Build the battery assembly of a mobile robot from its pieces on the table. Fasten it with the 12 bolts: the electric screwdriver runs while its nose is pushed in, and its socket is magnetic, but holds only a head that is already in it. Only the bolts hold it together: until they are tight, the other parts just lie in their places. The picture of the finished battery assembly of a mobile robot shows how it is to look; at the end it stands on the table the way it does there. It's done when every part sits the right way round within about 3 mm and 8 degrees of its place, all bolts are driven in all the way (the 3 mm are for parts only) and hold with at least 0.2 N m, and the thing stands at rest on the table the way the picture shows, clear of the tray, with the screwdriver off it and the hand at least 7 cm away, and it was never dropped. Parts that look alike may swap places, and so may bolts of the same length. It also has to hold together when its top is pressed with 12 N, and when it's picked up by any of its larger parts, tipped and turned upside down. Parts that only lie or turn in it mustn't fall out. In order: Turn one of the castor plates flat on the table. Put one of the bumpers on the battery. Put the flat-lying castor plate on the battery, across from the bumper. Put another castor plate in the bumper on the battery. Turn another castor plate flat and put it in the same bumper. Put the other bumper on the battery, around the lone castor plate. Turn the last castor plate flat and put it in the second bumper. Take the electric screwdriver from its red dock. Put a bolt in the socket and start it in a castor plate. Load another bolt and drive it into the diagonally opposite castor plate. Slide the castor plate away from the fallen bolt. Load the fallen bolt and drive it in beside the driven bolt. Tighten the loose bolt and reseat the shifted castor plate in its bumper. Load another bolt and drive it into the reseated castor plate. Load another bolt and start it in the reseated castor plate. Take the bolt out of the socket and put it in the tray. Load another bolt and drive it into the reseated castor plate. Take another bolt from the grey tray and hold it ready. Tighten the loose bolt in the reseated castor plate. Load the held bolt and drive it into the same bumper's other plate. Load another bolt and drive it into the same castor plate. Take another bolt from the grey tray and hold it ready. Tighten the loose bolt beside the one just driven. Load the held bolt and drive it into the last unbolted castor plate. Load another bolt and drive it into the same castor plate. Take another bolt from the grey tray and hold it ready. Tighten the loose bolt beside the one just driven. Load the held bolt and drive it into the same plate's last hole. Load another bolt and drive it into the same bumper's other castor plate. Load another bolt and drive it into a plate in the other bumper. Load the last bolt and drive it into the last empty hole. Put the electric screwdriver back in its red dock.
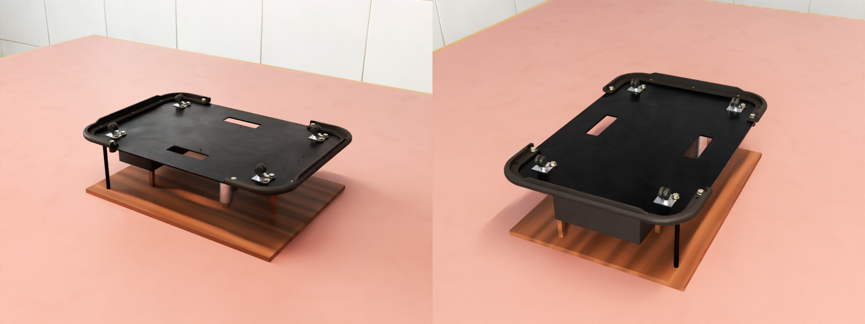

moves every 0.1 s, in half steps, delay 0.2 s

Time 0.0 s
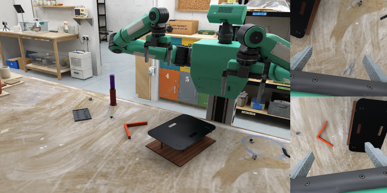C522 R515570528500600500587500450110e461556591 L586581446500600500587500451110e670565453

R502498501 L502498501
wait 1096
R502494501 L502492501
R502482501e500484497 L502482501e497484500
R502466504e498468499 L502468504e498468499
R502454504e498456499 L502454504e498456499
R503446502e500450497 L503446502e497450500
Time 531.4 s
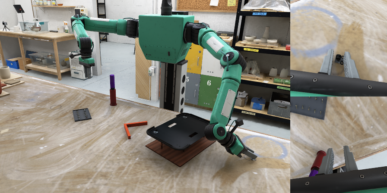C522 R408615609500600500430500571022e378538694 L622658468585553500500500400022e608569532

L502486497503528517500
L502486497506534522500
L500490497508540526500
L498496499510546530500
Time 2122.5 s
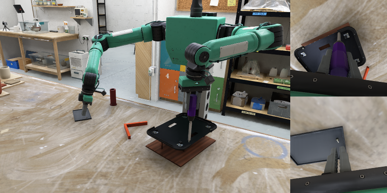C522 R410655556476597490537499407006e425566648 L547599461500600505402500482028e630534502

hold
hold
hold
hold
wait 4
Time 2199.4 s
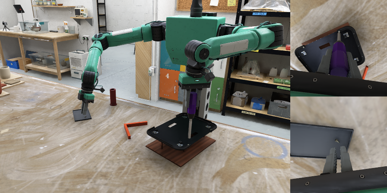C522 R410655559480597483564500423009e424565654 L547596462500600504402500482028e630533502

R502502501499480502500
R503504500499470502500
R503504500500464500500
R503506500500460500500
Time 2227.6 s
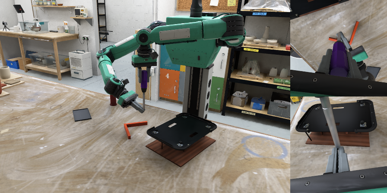C522 R499631521577546455450500414002e434587634 L499592522498600504405500468028e592525511

L502496504500518500500
L500498500500504500500
L500498497500490500500
hold
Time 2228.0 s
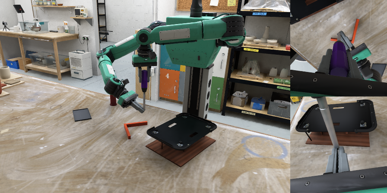C522 R499631521577546455450500414002e434587634 L499592522499600504402500478028e592526511

L503498502
hold
hold
L502498501502500501500
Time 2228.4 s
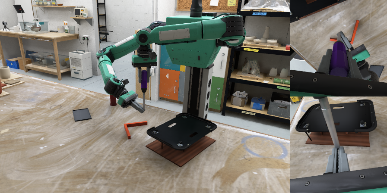C522 R499632521577546455450500413002e434587634 L499592522499600504404500474028e592526511

hold
hold
L503496502
hold
hold
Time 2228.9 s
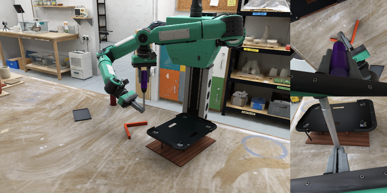C522 R499632521577546455450500413002e434587634 L499592522499600504404500474028e592526511

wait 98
L504498501502494501500
L504500501502488501500
L503500502502498501500
L503498502500518500500
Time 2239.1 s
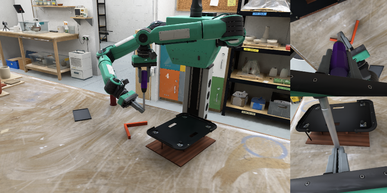C522 R499632521577546455450500413002e434587634 L499592522499600504404500472028e592526511

hold
L504498501502494501500
L504498501502488501500
L504498501500496500500
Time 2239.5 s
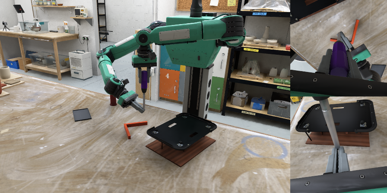C522 R499631521577546455450500414002e434587634 L499593522499600504403500477028e592526511

L502498501500502500500
hold
hold
L504496501
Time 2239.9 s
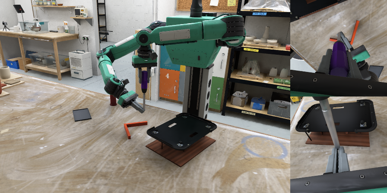C522 R499632521577546455450500414002e434587634 L499593522499600504404500473028e592526511

R502496501498500499500
hold
L503498502500502500500
hold
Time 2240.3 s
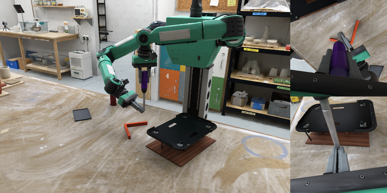C522 R499631521577545455450500413002e434587634 L499592522499600504404500473028e592526511

hold
hold
hold
hold
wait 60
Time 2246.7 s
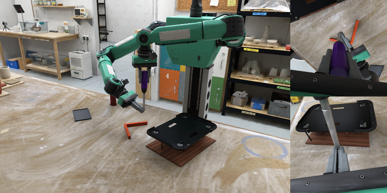C522 R499631521577545455450500414002e434587634 L499593522498600504403500474028e592526511

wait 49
R504498501500500500514
R504498501500500500509
hold
R500496503 L503494500
R496492505 L504492498
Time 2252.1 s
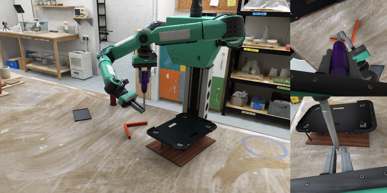C522 R499631521577545455450500414011e434587634 L499593522499600504403500474028e592526511

R487482510 L509490492
R478470516 L513492482
R468458523 L517496470
R460450527 L520502460
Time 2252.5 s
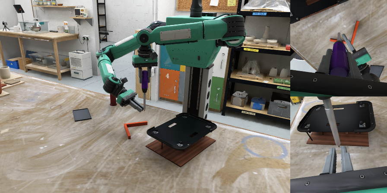C522 R496629522577545455450500414011e434586636 L500592520499600504403500474028e593526511

R452442532 L526506447
R448438534 L532508439
R447438531 L537510440
R454442528 L534512448
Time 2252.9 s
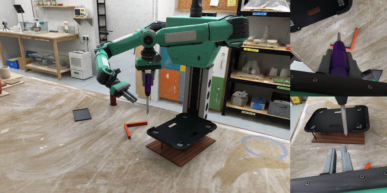C522 R486618529577545455450500414011e429580643 L504593510499600504403500474028e597527509

R462452524e489470522 L527514457
R469458519 L519514467
R479470515 L513510480
R488482509 L508506489
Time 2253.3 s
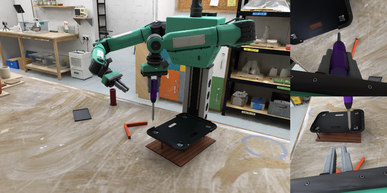C522 R476607534577545455450500414011e426573651 L510597500499600505403500474028e603530506

R496488505 L506500495
hold
L503496502
hold
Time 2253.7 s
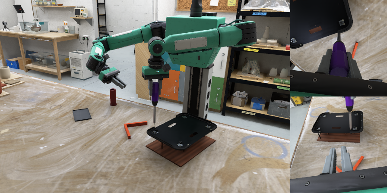C522 R474603536577545455450500414011e425571653 L512598497499600504403500474028e604531506

hold
hold
hold
hold
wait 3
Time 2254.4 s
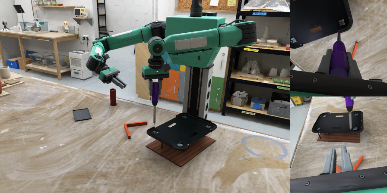C522 R474603536577545455450500414011e425571653 L512598497499600504403500474028e604531506

hold
hold
hold
hold
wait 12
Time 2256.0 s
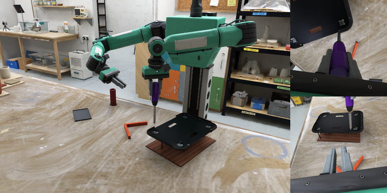C522 R474603536577545455450500414011e425571653 L511598497499600504403500474028e604531506

hold
hold
hold
hold
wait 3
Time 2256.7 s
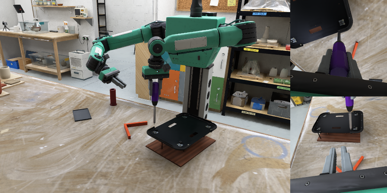C522 R474603536577545455450500414011e425571653 L511598497499600504403500474028e604531506

hold
hold
hold
hold
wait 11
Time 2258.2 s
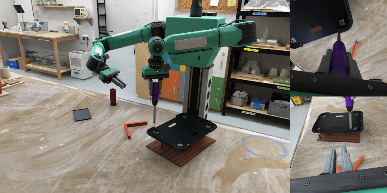C522 R474603536577545455450500414011e425571653 L511598497499600504403500474028e604531506

hold
hold
hold
hold
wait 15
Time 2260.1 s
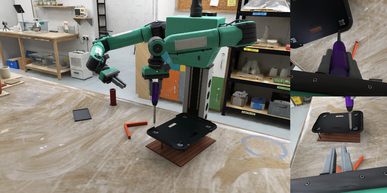C522 R474603536577545455450500414011e425571653 L512598497499600504403500474028e604531506

hold
hold
hold
hold
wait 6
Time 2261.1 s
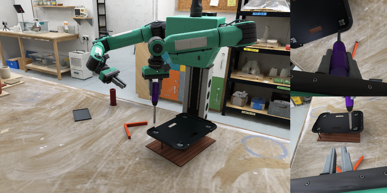C522 R474603536577545455450500414011e425571653 L511598497499600504403500474028e604531506

hold
hold
hold
hold
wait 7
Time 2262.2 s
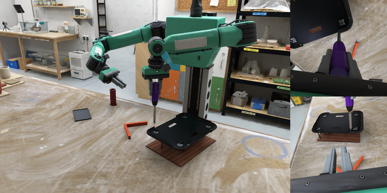C522 R474603536577545455450500414011e425571653 L512598497499600504403500474028e604531506

hold
hold
hold
hold
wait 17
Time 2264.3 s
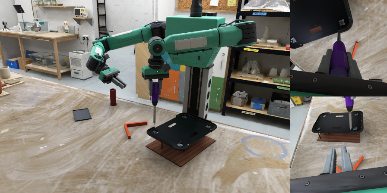C522 R474603536577545455450500414011e425571653 L511598497499600504403500474028e604531506

hold
hold
hold
hold
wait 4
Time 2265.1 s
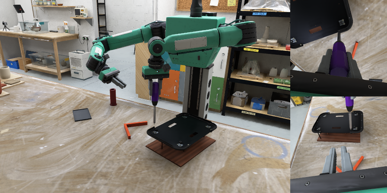C522 R474603536577545455450500414011e425571653 L511598497499600504403500474028e604531506

hold
hold
hold
hold
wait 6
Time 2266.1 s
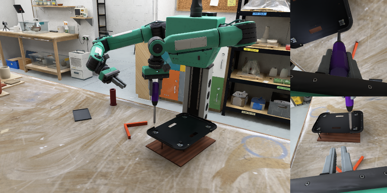C522 R474603536577545455450500414011e425571653 L512598497499600504403500474028e604531506

hold
hold
hold
hold
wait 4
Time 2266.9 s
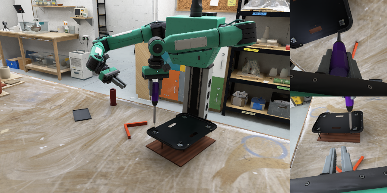C522 R474603536577545455450500414011e425571653 L512598497499600504403500474028e604531506

hold
hold
hold
hold
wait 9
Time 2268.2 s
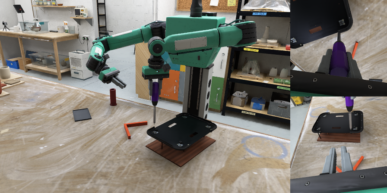C522 R474603536577545455450500414011e425571653 L511598497499600504403500474028e604531506

hold
hold
hold
hold
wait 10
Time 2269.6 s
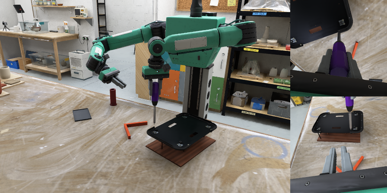C522 R474603536577545455450500414011e425571653 L511598497499600504403500474028e604531506

hold
hold
hold
hold
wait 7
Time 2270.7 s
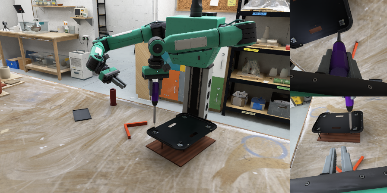C522 R474603536577545455450500414011e425571653 L511598497499600504403500474028e604531506

hold
hold
hold
hold
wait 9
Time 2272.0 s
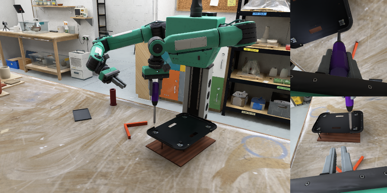C522 R474603536577545455450500414011e425571653 L511598497499600504403500474028e604531506

hold
hold
hold
hold
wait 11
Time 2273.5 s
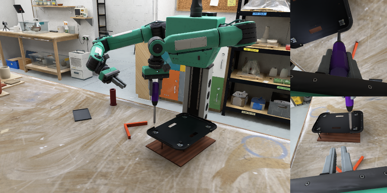C522 R474603536577545455450500414011e425571653 L511598497499600504403500474028e604531506

hold
hold
hold
hold
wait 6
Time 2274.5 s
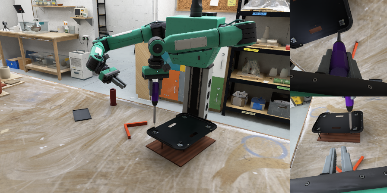C522 R474603536577545455450500414011e425571653 L511598497499600504403500474028e604531506

hold
hold
hold
hold
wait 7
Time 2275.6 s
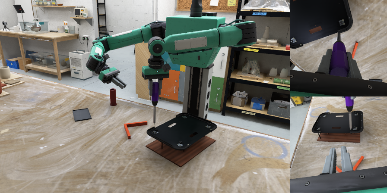C522 R474603536577545455450500414011e425571653 L512598497499600504403500474028e604531506

hold
hold
hold
hold
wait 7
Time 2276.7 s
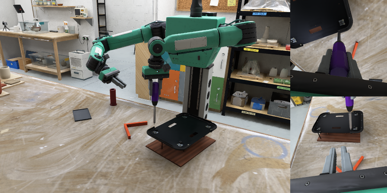C522 R474603536577545455450500414011e425571653 L512598497499600504403500474028e604531506

hold
hold
hold
hold
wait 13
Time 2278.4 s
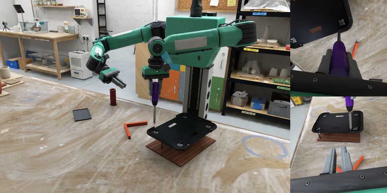C522 R474603536577545455450500414011e425571653 L511598497499600504403500474028e604531506

hold
hold
hold
hold
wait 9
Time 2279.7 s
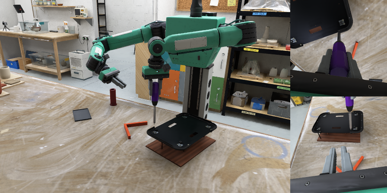C522 R474603536577545455450500414011e425571653 L511598497499600504403500474028e604531506

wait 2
L504498501
L504502501
L503506500
L503508500
L504508501
L504508501
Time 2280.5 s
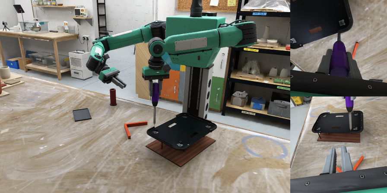C522 R474603536577545455450500414011e425571653 L512600497499600504403500474028e604532506

L504504501
hold
L502498501
hold
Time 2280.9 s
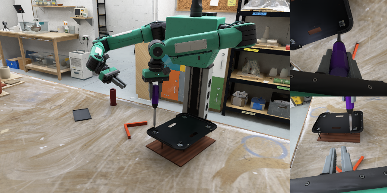C522 R474603536577545455450500414011e425571653 L512602497499600504403500474028e604533505

hold
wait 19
L504498501
L504500501
L504502501
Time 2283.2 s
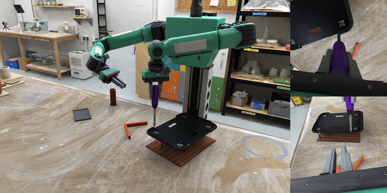C522 R474603536577545455450500414011e425571653 L512602497499600504403500474028e604533505

L503500500
L504500498
L507498500
L506498505
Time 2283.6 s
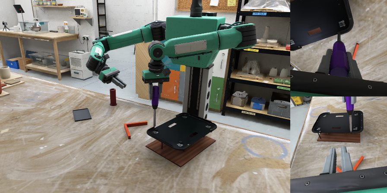C522 R474603536577545455450500414011e425571653 L512603497499600504403500474028e604534505

L501498506
hold
L501496498
L505496496
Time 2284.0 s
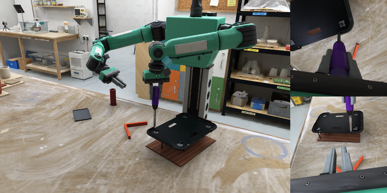C522 R474603536577545455450500414011e425571653 L512603497499600504403500474028e605534505

L507496500
L506496505
L502496504
L499496502
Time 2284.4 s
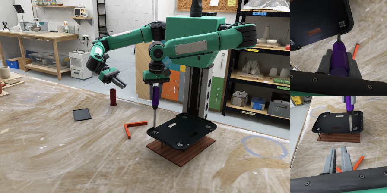C522 R474603536577545455450500414011e425571653 L512603497498600504403499474028e605534505

L501496498
L505496496
L509496502
L506498505
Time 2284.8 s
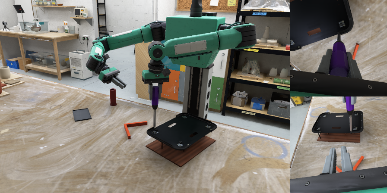C522 R474603536577545455450500414011e425571653 L512603497499600504403500474028e604534505

L498498506
hold
L502498501
hold
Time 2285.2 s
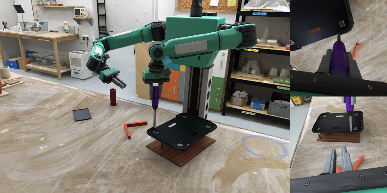C522 R474603536577545455450500414011e425571653 L512603497499600504403500474028e605534505

hold
L504496501
hold
hold
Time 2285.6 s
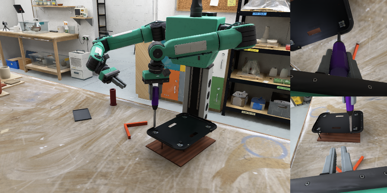C522 R474603536577545455450500414011e425571653 L512603497499600504403500474028e604534505

hold
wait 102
L503498502
L503500502
L503504502
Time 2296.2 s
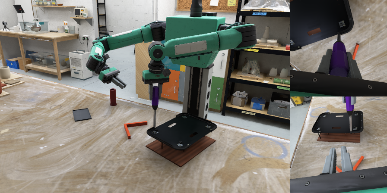C522 R474603536577545455450500414011e425571653 L512603497499600504403500474028e604534505

L502506501
L503506500
L503510500
L504510501
